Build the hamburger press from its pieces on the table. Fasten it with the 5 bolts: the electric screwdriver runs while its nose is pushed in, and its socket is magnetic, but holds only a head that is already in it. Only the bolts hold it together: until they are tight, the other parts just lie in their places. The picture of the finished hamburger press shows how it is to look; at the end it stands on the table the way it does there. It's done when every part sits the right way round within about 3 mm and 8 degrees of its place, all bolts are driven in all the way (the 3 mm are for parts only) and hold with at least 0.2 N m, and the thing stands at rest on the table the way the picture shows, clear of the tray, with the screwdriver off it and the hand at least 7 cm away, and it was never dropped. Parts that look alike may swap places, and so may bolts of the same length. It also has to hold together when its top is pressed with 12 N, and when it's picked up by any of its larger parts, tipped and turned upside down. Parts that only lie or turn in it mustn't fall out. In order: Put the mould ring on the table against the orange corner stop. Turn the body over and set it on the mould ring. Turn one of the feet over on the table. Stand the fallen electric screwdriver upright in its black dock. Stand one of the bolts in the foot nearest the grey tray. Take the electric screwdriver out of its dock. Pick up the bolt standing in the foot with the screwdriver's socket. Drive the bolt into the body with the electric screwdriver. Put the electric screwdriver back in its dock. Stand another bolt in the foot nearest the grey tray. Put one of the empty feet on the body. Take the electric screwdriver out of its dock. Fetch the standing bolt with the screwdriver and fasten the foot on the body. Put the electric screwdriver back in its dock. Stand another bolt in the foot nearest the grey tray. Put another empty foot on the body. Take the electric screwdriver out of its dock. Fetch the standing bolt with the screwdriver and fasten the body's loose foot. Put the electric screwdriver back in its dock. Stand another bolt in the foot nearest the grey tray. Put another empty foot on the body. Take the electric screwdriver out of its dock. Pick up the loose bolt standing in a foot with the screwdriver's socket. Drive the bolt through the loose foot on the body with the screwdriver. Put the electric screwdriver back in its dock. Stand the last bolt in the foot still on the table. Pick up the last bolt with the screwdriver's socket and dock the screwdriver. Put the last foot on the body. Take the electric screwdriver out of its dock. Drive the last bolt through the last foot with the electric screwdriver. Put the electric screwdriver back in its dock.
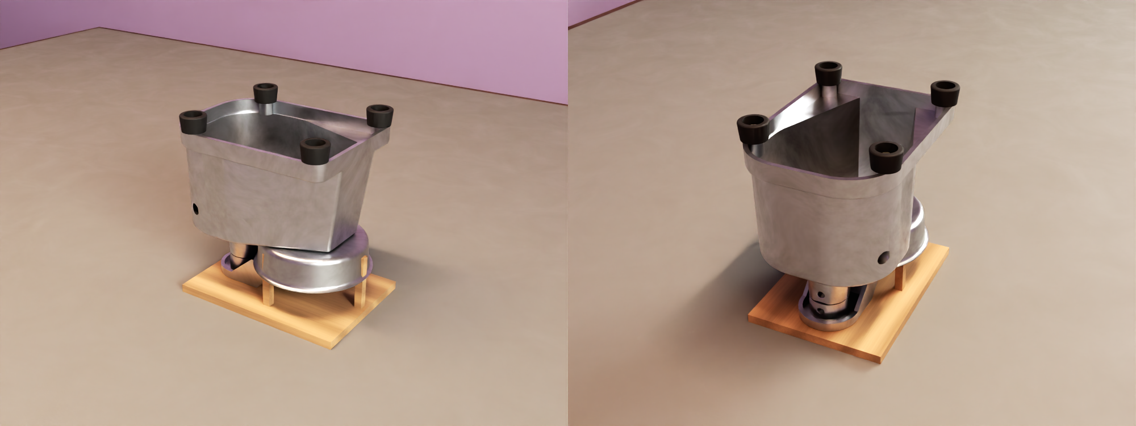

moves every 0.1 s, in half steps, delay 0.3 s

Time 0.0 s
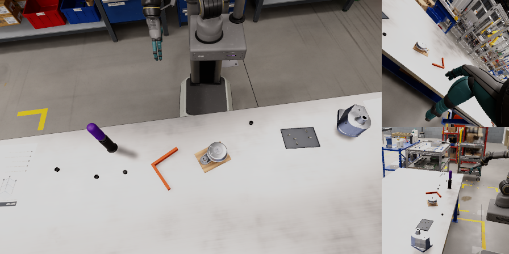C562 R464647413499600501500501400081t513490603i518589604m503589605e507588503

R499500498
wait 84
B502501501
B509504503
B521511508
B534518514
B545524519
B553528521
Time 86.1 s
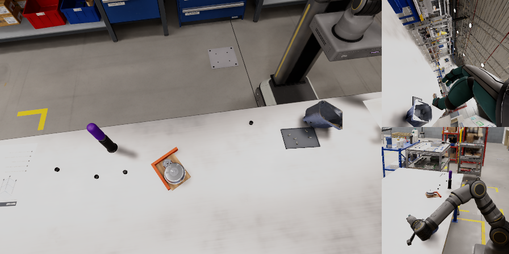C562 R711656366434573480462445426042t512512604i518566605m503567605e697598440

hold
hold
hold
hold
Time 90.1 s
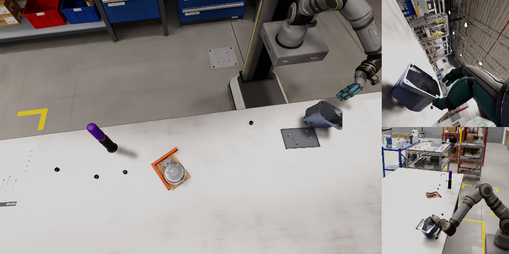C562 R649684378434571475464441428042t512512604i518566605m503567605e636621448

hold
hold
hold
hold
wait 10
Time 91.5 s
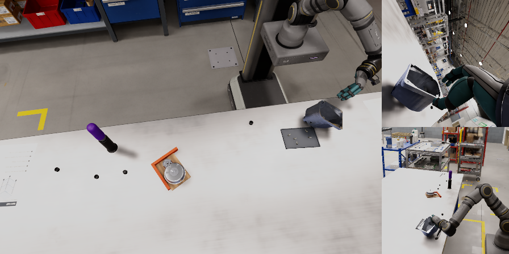C562 R650684378434571475464441428042t512512604i518566605m503567605e636621448

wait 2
R500492496
R501478488
R504482478
R504506466
R503534464
R497550474
R495544487
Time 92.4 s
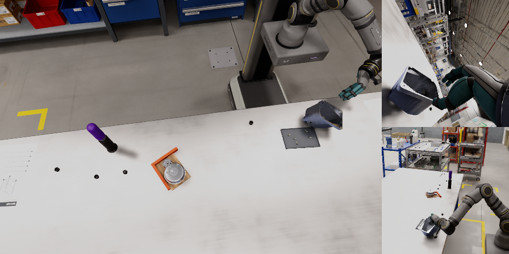C562 R650682376434571475464441428042t512512604i518566605m503567605e636621448

R494528497
hold
hold
hold
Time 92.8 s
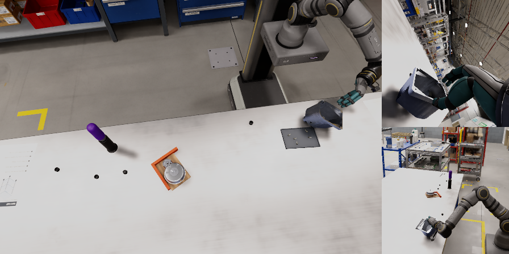C562 R650688372434571475464441428042t512512604i518566605m503567605e637626444

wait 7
R496508500
R489518501
R481534503501498497500
R478544505
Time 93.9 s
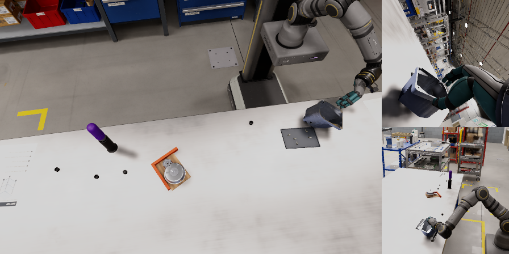C562 R650689372434571475464441428042t512512604i518566605m503567605e637626443

R474552507
R474554507e490520482
R475552504
R477546503
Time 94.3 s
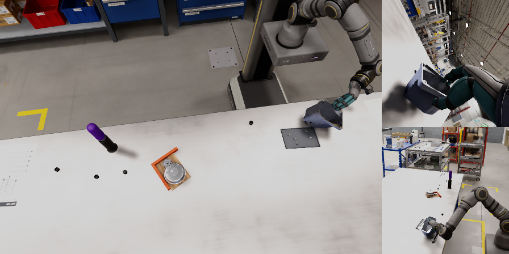C562 R647695372435572474464441427042t512512604i518566605m503567605e636627442

R479538502
R483528502
R489518501
hold
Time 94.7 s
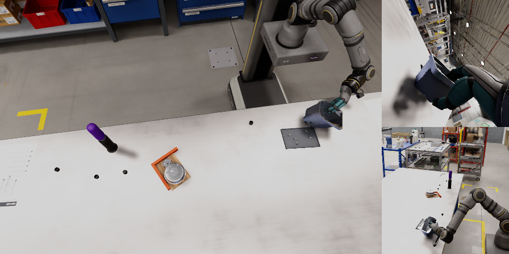C562 R644703373435572474464442427042t512512604i518566605m503567605e635630440

hold
Rt500503500i500498500m500498500
Rt500506500i500495500m500495500
hold
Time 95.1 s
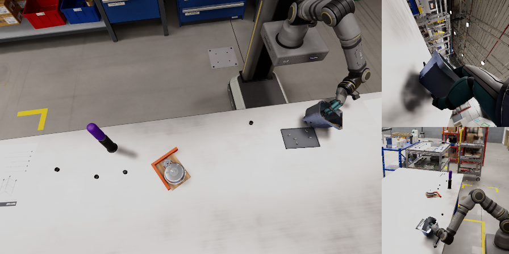C562 R642706374435572474464442427042t512512604i518566605m503567605e635632438

Rt500505500i500496500m500495500
Rt500504500i500496500m500495500
Rt500504500i500496500m500495500
Ri500496500m500495500
Rt500504500i500496500m500495500
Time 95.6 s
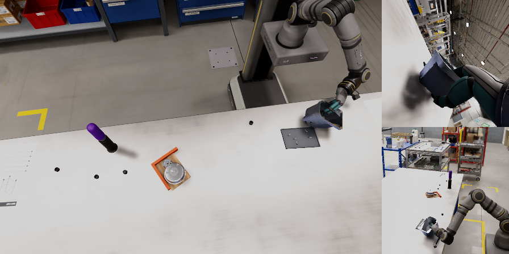C562 R642706374435572474464442427031t513518604i518561605m503562605e635632438

Rt500504500i500496500m500495500
Rt500504500i500496500m500495500
Rt500504500i500496500m500495500
Rt500504500i500496500m500495500
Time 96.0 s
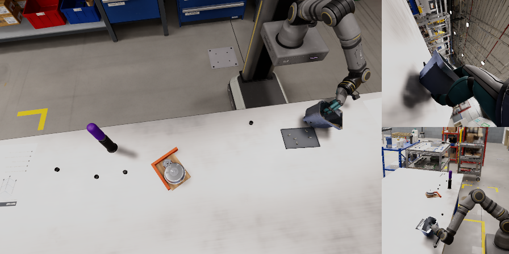C562 R642706374435572474464442427022t513521604i518557605m503556605e635632438

Rt500504500i500496500m500494500
Rt500504500i500496500m500500499
Rt500504500i500496500
Rt500504500i500496500m500502500
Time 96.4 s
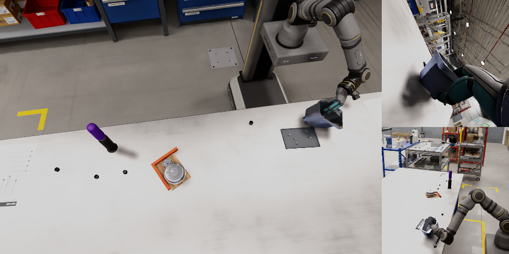C562 R642706374435572474464442427013t513526604i518552605m503550606e635632438

Rt500505500i500495500
Rt500505500i500501500
Rt500504498i499497498m500499499
Rt501509496i499494497m500497498
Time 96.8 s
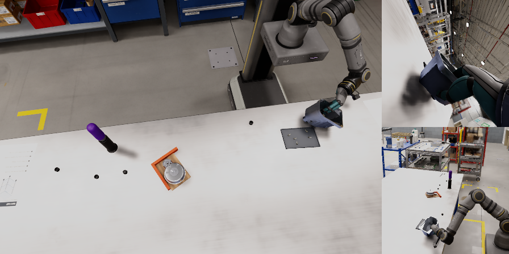C562 R642706374435572474464442427006t513530605i518548605m503550605e635632438

Rt501512495i499490496m500496498
hold
hold
hold
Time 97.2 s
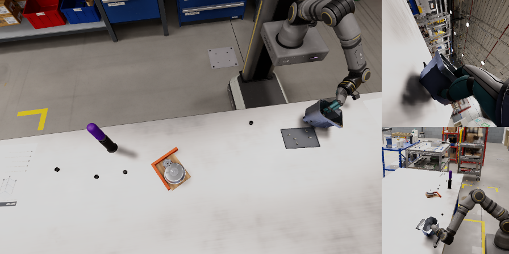C562 R642706374435572474464442427002t513533604i518547605m503549604e635632438

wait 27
Rt500510496
hold
hold
hold
hold
Rt501510496
hold
Rm501497499
hold
hold
hold
hold
hold
hold
hold
hold
hold
hold
hold
hold
hold
hold
R499496498495498496500
R497494499490498490500
R498492501483500482500
R496488502479500477500
R499480503475500475500
R499474503475500475500t502511496m500497498
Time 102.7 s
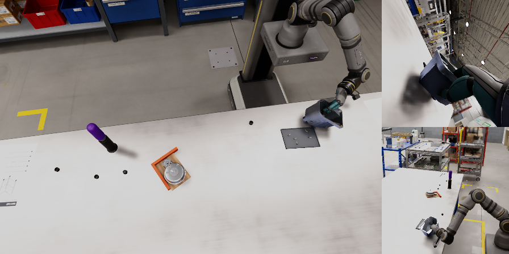C562 R642706373437573473463441428001t513533604i518547605m504548604e634631439

R499468503475500475500t503511496i500493498
R498466501477500478500i500494498m500496498
R498466501482500483500t504512496m500494497
R496466502486500487500t505512496
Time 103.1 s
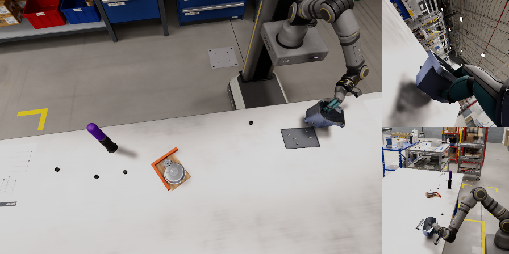C562 R642704373447576464455438435002t511532604i518545604m504548605e632629441

R490460503492502493500i499495498e485478522
R481450506497506495500
R458440507502516495500
R439436510506524494500m500496498
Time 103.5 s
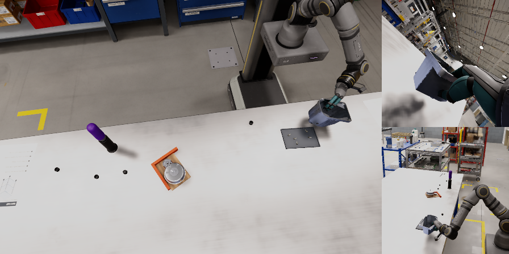C562 R642699373455578456449437442002t511532604i518545605m504549605e631625444

R423438510510530493500
R417442511510534490500t504512496
R414448510510536490500
R410452510509536488500t504512496
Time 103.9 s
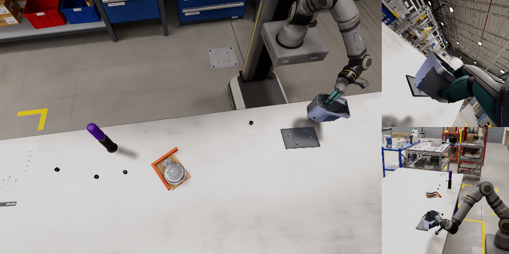C562 R637691374455579458443439445002t512532604i518545605m504548605e628620450

R407456509509536488500
R405458510509536488500t504512496
R403462509508536489500e476492520
R401466510507534487500
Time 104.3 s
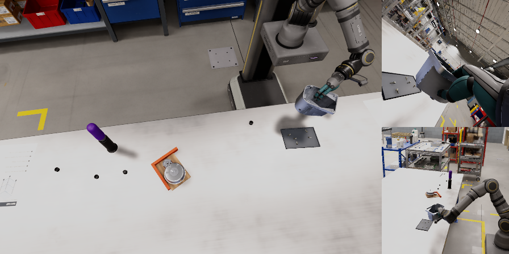C562 R624683377453584472430446454002t512532604i518545605m504548605e625615457

R405478510505532488500
R414490510504526491500
R437508509
R458518507502508499500
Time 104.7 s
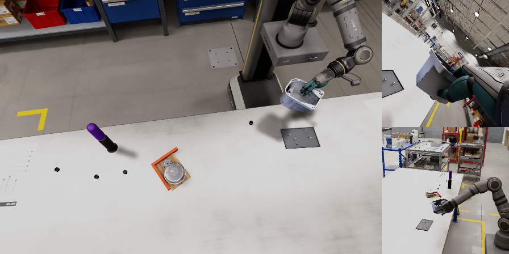C562 R609677379455588485418453466002t513532604i518546605m504548604e621613460

R478518505500504500500
hold
hold
hold
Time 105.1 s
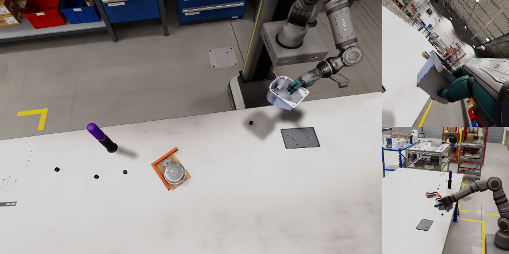C562 R597677380458590492413457475002t513532604i518546605m504548604e619613461

hold
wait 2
B502496500
B505489500
B508480500
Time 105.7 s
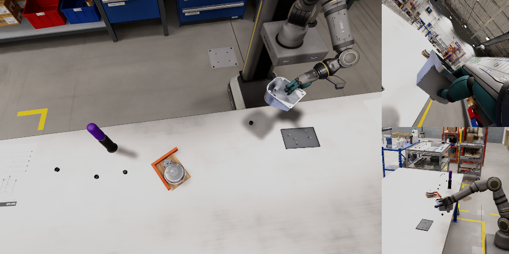C562 R596679381458591492413458476002t513532604i518546605m504548604e618614460

B512472500
B515464500
B518457499
B520451499
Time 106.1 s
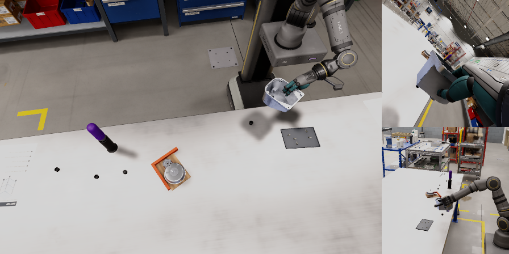C562 R593679379458590492413458476002t513532604i518546605m504548604e615614458

B523445499
B525440500
B527435500
B529432500
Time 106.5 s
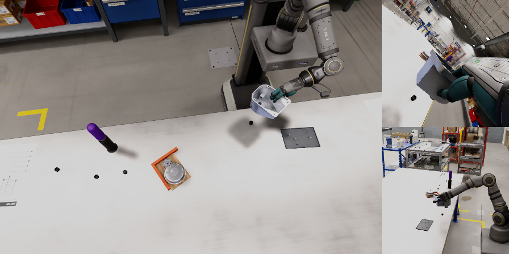C562 R577679370458591492413458476002t513532604i518546605m504548604e600614450

B530430499
B530428499
B530428499
B530428499
